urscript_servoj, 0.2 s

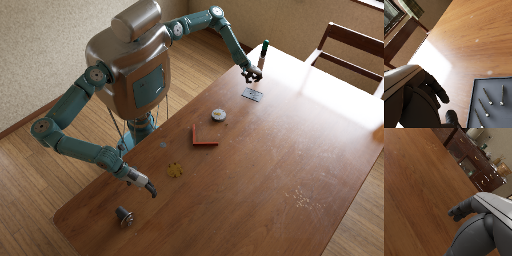R joints 64 79 -54 104 82 -56 3, 518 -403 934, 0 0 -100, 94 34 0, 96, tips 15 -12 123, 21 106 124, 4 106 125. L joints 38 84 -51 107 38 -66 95, 447 537 815, 2 -2 -100, -56 -83 0, 6, tips 18 -32 106, 18 -62 108, 6 -44 74. Torso joints 254. Base. Camera 1023 -676 2031, -40 46 -79, 75 66 1
servoj([1.1185, 1.3806, -0.9381, 1.8095, 1.4310, -0.9704, 0.0591]) # right
rq_move(0) # right
set_thumb([0.015, -0.012, 0.123]) # right
set_index([0.021, 0.106, 0.124]) # right
set_middle([0.004, 0.106, 0.125]) # right
servoj([0.6610, 1.4649, -0.8960, 1.8638, 0.6619, -1.1473, 1.6602]) # left
rq_move(238) # left
set_thumb([0.018, -0.032, 0.106]) # left
set_index([0.018, -0.062, 0.108]) # left
set_middle([0.006, -0.044, 0.074]) # left
set_torso([0.254])
set_base([0.000, 0.000, 0.0000])

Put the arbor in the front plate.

servoj([1.1164, 1.3823, -0.9383, 1.8044, 1.4375, -0.9665, 0.0515]) # right
servoj([0.6623, 1.4645, -0.8954, 1.8694, 0.6591, -1.1542, 1.6628]) # left
rq_move(237) # left
set_thumb([0.018, -0.031, 0.106]) # left
set_index([0.018, -0.063, 0.108]) # left
set_middle([0.006, -0.043, 0.074]) # left
set_base([0.000, 0.032, -0.0016])
